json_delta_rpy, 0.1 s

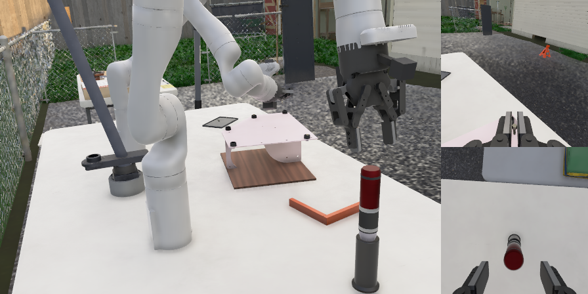R 351 -638 286, 2 -23 -97, -100 -6 0, 60. L 520 60 200, 65 67 -36, 74 -67 10, 6. Camera -79 -1207 510, 28 91 -32, 95 -31 -6

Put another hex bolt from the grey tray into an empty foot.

{"left": {"position": {"x": -4.0, "y": -4.4, "z": -6.3}, "rotation": {"roll": 1.3, "pitch": 0.9, "yaw": 0.5}, "grip": 0.06}}
